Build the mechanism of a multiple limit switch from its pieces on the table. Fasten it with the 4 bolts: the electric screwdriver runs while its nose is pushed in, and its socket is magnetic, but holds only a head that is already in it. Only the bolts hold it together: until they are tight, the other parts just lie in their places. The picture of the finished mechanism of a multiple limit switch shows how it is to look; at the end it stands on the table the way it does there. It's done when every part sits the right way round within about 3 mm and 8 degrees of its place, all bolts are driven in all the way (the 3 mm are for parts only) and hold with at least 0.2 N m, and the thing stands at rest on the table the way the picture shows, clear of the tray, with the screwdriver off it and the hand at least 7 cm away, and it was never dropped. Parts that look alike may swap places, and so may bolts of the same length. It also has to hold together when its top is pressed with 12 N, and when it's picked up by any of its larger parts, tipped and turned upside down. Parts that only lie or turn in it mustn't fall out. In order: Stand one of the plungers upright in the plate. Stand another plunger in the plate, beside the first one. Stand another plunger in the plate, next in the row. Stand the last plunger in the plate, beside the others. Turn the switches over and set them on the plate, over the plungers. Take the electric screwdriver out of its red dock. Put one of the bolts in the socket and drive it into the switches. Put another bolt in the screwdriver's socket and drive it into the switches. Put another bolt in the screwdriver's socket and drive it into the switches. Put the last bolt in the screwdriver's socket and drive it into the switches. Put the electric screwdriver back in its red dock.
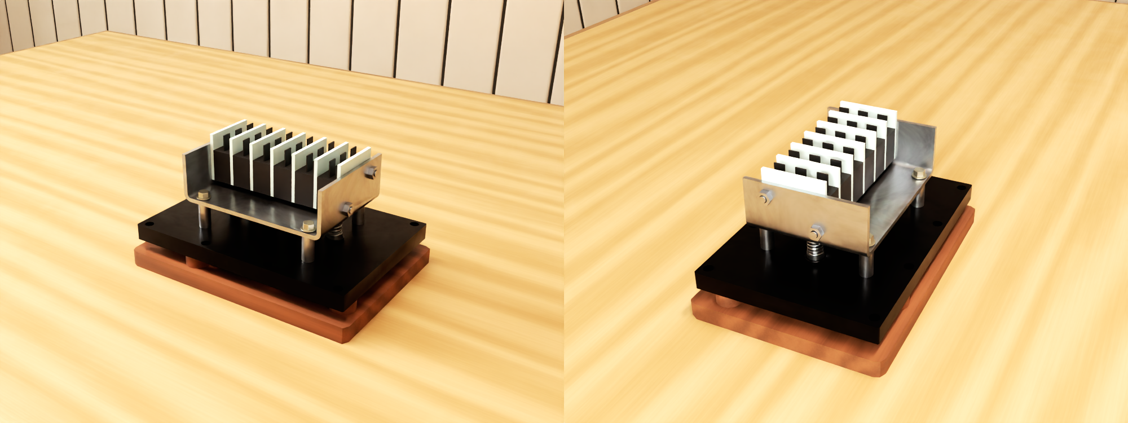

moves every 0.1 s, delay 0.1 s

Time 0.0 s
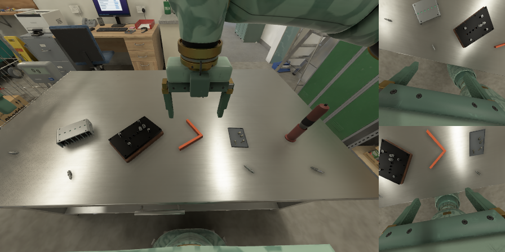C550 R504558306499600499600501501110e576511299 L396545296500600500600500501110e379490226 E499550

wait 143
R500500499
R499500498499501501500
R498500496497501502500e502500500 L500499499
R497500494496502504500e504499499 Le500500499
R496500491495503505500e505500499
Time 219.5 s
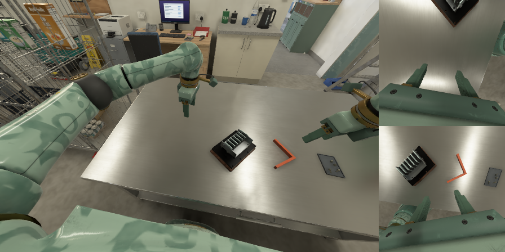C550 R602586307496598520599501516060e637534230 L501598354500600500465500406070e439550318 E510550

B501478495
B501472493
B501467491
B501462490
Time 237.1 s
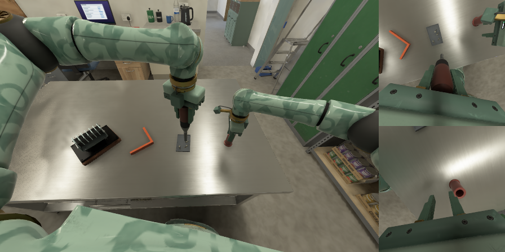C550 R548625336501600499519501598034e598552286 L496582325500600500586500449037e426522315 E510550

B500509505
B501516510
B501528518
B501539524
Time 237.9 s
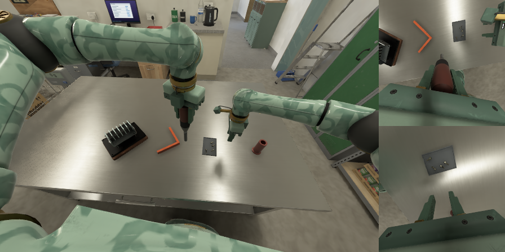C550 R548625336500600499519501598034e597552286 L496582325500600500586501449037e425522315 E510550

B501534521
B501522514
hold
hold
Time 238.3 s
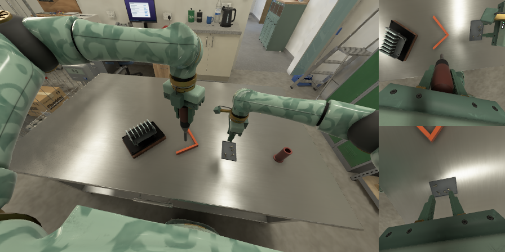C550 R549625336501600499519501598034e598552286 L496582325500600500586500449037e426522315 E510550

hold
hold
hold
hold
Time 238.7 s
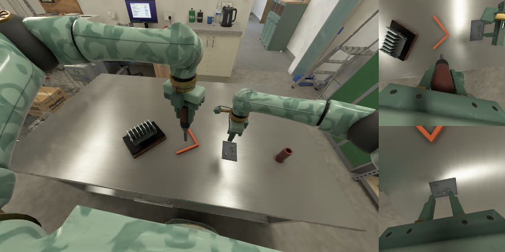C550 R548625336500600499519501598034e597552286 L496582325499600500586501449037e425522316 E510550

hold
hold
hold
hold
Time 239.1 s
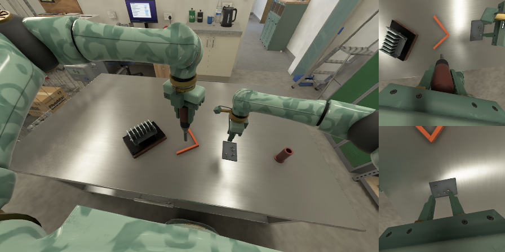C550 R548625336500600499519501598034e597552286 L496582325499600500586501449037e425522316 E510550

hold
hold
hold
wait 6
R500502499
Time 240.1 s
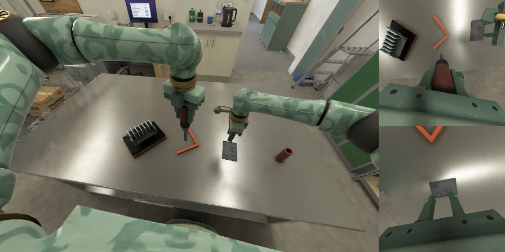C550 R548625336500600499519501598034e597552286 L496582325499600500586501449037e425522315 E510550

R500507500
R499512500500499500500
R499517500
R499518500
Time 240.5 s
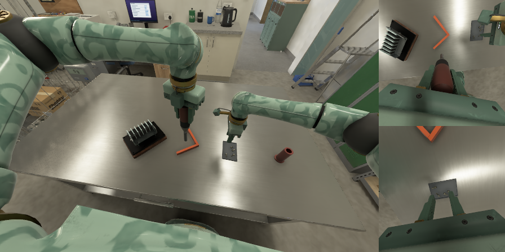C550 R548631336500600499518501598034e596555286 L496582325499600500586501449037e425522315 E510550

R500515501
R500509500
R500503500
R500500499500499500500
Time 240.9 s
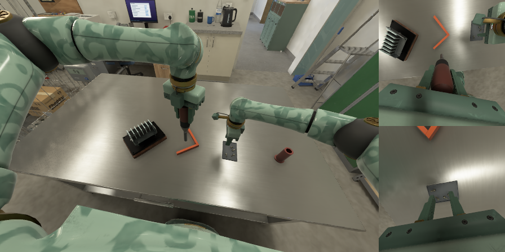C550 R548635337500600499518501598034e594558286 L496582325499600500586501449037e425522315 E510550

hold
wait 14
R500500499
R501502497500497500500
R503505495500493500500
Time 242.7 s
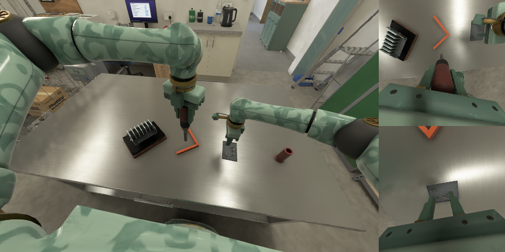C550 R548635337500600499517501598034e594558286 L496582325499600500586501449037e425522315 E510550

R506508492500488500500
R508511490501483500500
R509515487501478500500
R511518485500476500500
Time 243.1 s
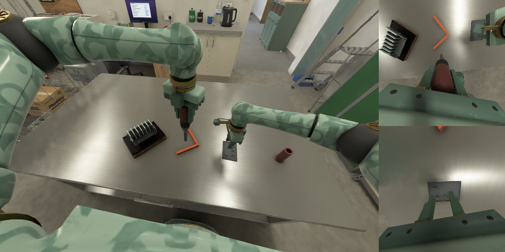C550 R551640333500600500495500600034e598562283 L496582325499600500586501449037e425522315 E510550

R511516486500477500500
R509514488500480500500
R506510491500485500500
R505506494500490500500
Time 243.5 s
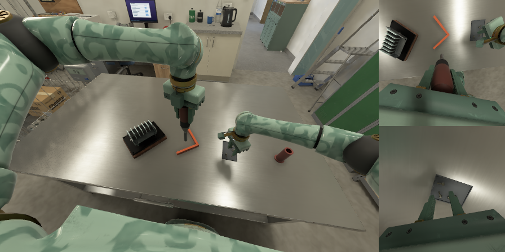C550 R555647328500600499466501594034e601565279 L496582325499600500586501449037e425522316 E510550

R503503496500495500500
R501501498
hold
hold
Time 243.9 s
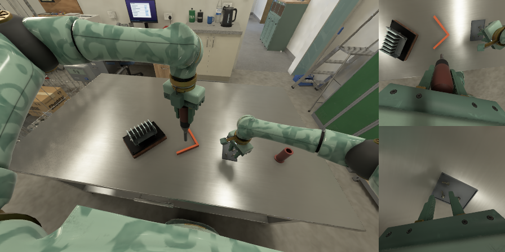C550 R556649326500600499457501590034e603566278 L496582325499600500586501449037e425522315 E510550

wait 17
R500500499500500500477
R500505499
R499511499500501500500
R499515500
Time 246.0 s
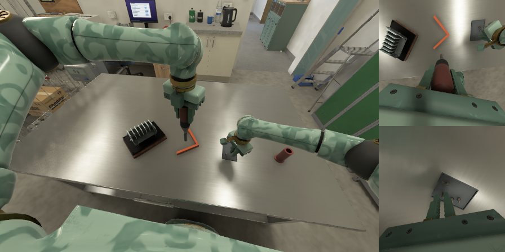C550 R556650326501600499457501590011e602567278 L496582325499600500586501449037e425522316 E510550

R500516500
R500512500
R500507500
hold
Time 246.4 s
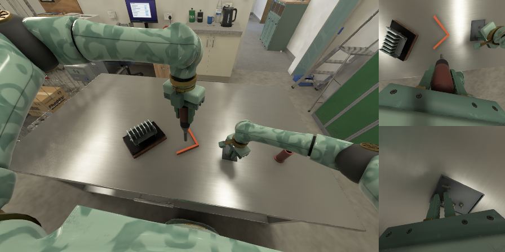C550 R556656326500600499458501591011e600570278 L496582325499600500586501449037e425522315 E510550

hold
hold
R500501499500501500496
hold
R500501499500500500500
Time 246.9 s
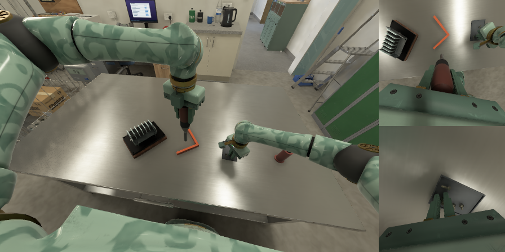C550 R556657326500600499459501591005e600571278 L496582325499600500586501449037e425522316 E510550

R500501499500499500497
hold
R500501499500500500500
R500501499500500500508
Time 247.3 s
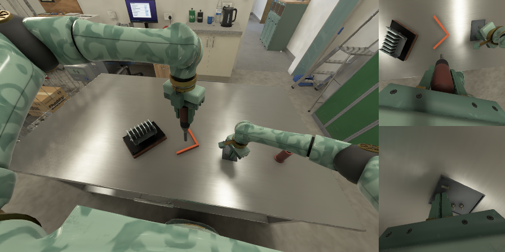C550 R556657326501600500458501591004e600571278 L496582325499600500586501449037e425522316 E510550

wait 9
R500501499500500500509
hold
hold
hold
hold
hold
hold
hold
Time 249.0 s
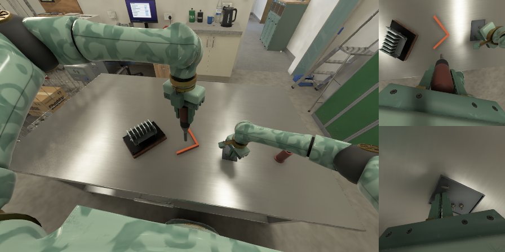C550 R556657326500600500458500591005e600571278 L496582325499600500586501449037e425522316 E510550

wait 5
R500500499 L500499499
R500495498 L500504499
R500489498 L500509499
R496484499502496496500 L500512499
R490482499505491491500e495486510 L500512500
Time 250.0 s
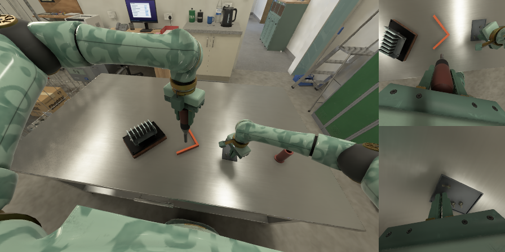C550 R556654326501600500457500590005e601570278 L496585325499600500586501449037e425524316 E510550

R483484499508486487500 L499507500
R479489500511483484500
R476491500513481483500
R475490500514480484500
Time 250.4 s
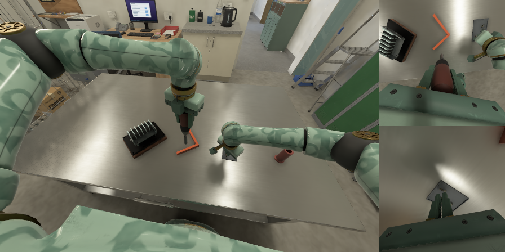C550 R548648326520597517438500578005e596565283 L496588325499600500586501449037e425526316 E510550

R474490501516480485500
R474491501517480487500
R473491500518480488500
R471490501519480489500
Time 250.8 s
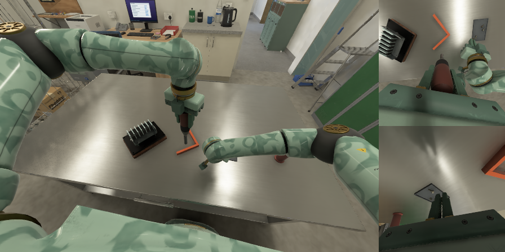C550 R537644326531583547417499555005e585565288 L496588325499600500586501449037e425526316 E510550

R470490501520480491500
R470490500520480493500
R470489500521480494500
R470488499521480495500
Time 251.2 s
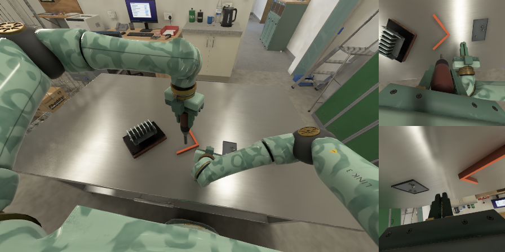C550 R522639327519557580403499523005e573570289 L496588325499600500586501449037e425526316 E510550

R470489498521480498500e491515495
R469489498521480499500e497521490
R469488497522480501500e499522488
R469488496521481502500e499519489
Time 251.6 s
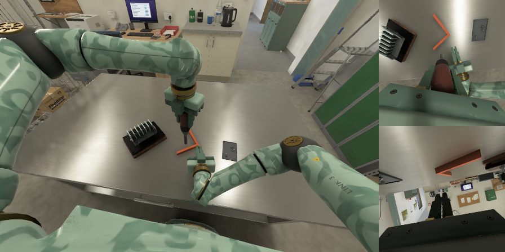C550 R509634327493527596400499493005e571578286 L496588325499600500586501449037e425526316 E510550

R472490495519482503500e500516491
R477491497516485503500e500512493
R484493498511489502500e500507495
R489495498507492502500
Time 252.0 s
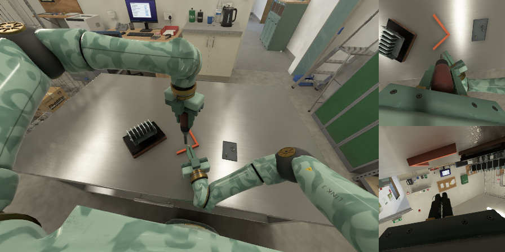C550 R498630325471503596404499471005e570583283 L496588325499600500586501449037e425526316 E510550

R495497499504496501500
hold
R500499500500500500500
hold
hold
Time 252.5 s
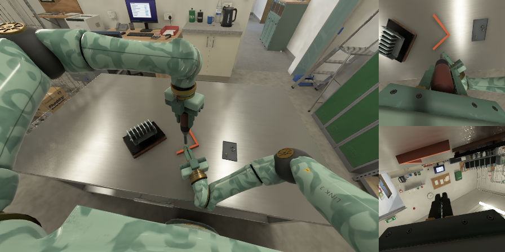C550 R497630325467500595405499467005e569583283 L496588325499600500586501449037e425526316 E510550

hold
hold
hold
R500500500
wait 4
L501500496
L501501494
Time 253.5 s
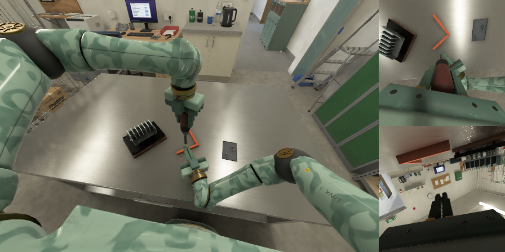C550 R497630325468500595405499468005e569583283 L496588325499600500586501449037e425526316 E510550

L501503494
L500503497
L500504499
L500505500
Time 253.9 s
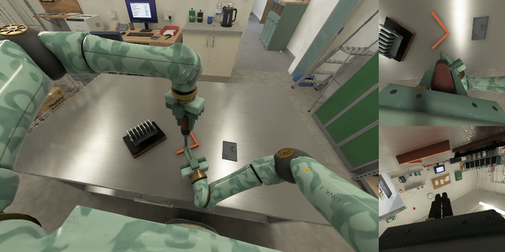C550 R497630325468500595405499468005e569583283 L496590323499600500586501449037e425527317 E510550

L500505499
R500498499 L499504499
R500497499501500500509 L499503499
R500498500 L500502500
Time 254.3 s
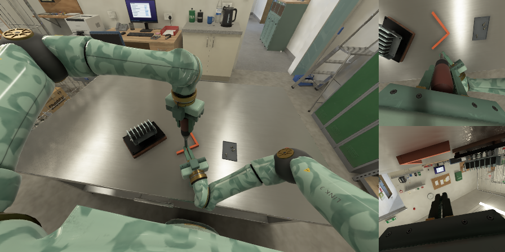C550 R497630325467501595405499467005e569583283 L496592323500600501586501449037e425528317 E510550

L500500501
L499498502
L499499502
L499502501
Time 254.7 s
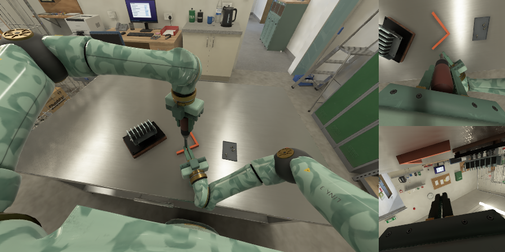C550 R497630325468500595405500468005e569583283 L496592324500600500586500449037e425528317 E510550

L499503500
L499504499
L500504499
hold
